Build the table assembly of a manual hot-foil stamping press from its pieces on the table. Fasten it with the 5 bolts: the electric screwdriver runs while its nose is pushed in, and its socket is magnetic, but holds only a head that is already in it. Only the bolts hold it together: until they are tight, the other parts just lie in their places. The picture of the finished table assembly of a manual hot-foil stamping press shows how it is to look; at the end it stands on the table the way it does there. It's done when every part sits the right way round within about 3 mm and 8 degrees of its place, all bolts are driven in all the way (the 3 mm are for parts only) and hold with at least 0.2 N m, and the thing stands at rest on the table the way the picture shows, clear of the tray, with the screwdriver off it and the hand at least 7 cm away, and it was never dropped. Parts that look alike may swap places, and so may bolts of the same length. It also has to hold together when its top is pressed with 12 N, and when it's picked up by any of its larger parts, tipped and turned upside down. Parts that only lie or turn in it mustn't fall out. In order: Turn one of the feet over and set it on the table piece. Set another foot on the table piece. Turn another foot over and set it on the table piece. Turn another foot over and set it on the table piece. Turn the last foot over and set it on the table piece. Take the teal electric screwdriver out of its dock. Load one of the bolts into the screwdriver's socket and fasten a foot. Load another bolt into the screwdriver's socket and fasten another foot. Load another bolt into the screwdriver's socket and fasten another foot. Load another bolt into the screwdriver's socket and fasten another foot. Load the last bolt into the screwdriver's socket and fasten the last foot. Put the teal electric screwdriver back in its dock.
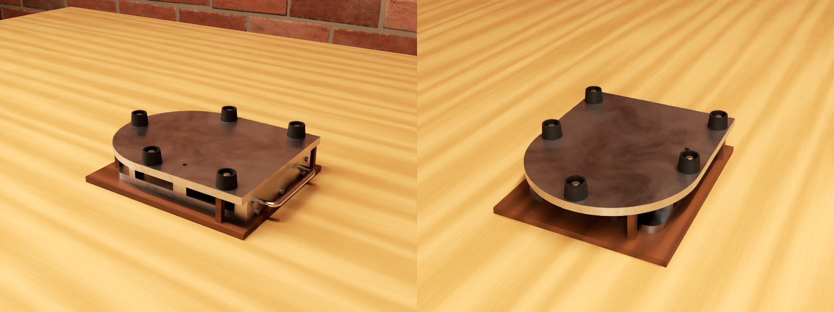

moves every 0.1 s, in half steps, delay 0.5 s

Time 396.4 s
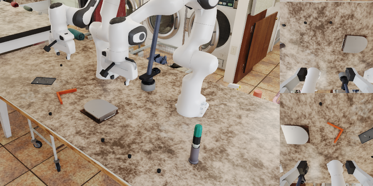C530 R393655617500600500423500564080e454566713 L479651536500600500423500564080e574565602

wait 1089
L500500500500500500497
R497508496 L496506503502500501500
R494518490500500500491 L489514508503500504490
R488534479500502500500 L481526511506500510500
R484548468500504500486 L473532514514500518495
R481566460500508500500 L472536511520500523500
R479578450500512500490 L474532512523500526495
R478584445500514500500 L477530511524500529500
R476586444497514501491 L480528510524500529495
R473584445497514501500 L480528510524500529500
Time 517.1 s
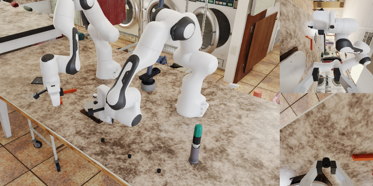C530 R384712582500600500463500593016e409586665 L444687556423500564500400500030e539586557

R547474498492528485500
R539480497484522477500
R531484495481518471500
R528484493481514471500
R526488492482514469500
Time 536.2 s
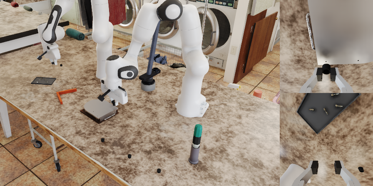C530 R347709713515598487430520569033e413569712 L467715588500600500430500572016e538576593

R503530586505492507500
R501532563
R500530533
R501522512502500501500
R501512503
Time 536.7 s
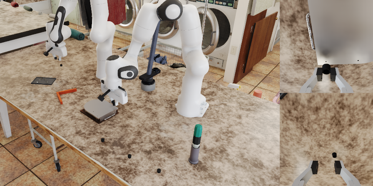C530 R346712741502600498417502555033e411571721 L467715588500600500430500572016e538576593

hold
hold
hold
hold
hold
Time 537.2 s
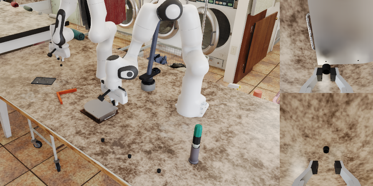C530 R347719749500600500416501554033e404575726 L467715588500600500430500572016e538576593

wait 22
L501504498
L499512497
L499516497
L499514497
L499512497
L501510498
hold
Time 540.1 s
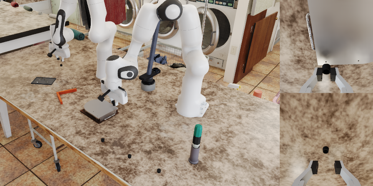C530 R346719749500600500416500554033e404575726 L467717588500600500430500572016e537576592

L500502500500500500515
L500502500500500500514
hold
hold
hold
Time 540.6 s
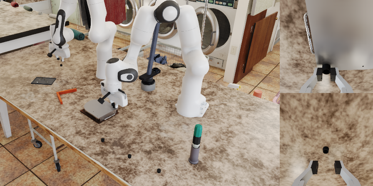C530 R346719749500600500416500554033e404575726 L467719588500600500430500572016e535578592

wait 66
R500502500
R499510497
R498522495
R497536496
R496542498
R501536498
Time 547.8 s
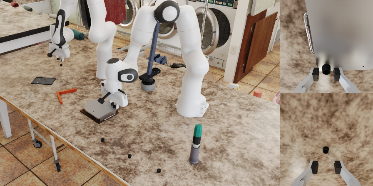C530 R346719749500600500416500554033e404575726 L467720588500600500430500572030e534578592

R501524498
R500510500
R500504500
hold
R500500500500500500467
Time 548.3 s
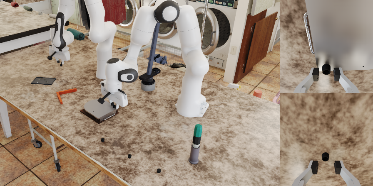C530 R346727749501600500416501554033e396580729 L467720588500600500430500572030e534578592

hold
hold
hold
hold
hold
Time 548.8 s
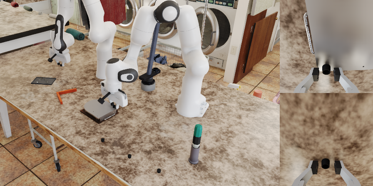C530 R346729749500600500416500554033e395581729 L467720588500600500430500572030e534578592

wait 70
R501490498 L501492498
R500480496 L500482496
R495466478 L499474479500498500500
R494458453500500500500 L498470459501498498505
R492458425 L491474431500494500500
R490468404 L484484413500488500500
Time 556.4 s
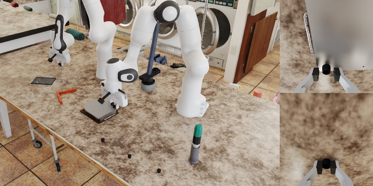C530 R346729748500600500416500554016e395581729 L467720588500600500430500572030e534578592

R488480395 L483494401501486498500
R488484396 L484496399500486500500
R492486396498500499500 L485498402500484500500
R493482395 L487502403500484500500
R495484395500502500500 L488502401500484500500
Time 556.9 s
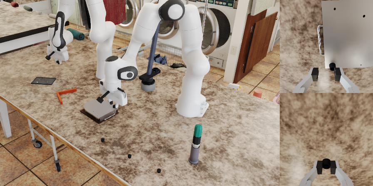C530 R345719736500600500416500554016e404574720 L466713577499600500428500569035e539575588

R495486395 L488500399500484500500
R499488395 L487504398499484502500
R502486394 L486508400499486502500
R507486393 L489516417498490499500
R512488391498500499500 L491522436498494499500
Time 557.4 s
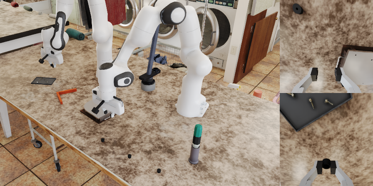C530 R342715708500600500416500555016e407572710 L462713550500600501419500559035e535579580

R519490391 L495526464
R525488397 L498524486499498502500
R530488399 L496514500
R535488399
R540488406500502500500 L500500500
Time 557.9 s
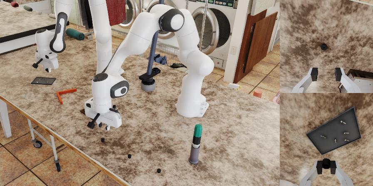C530 R343711680500600501417500555016e410571702 L458715525500600501413500549035e529586571

R546486413
R551490420
R556494425
R561496432
R567498434498500499500
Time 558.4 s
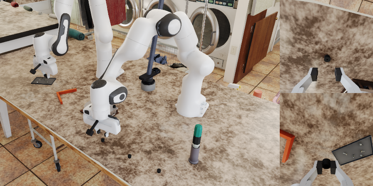C530 R350708652500600500417500556016e412571696 L457719522500600500412500548035e527588569

R577502441
R587506448
R593506454500500500500
R595508459
R596508462
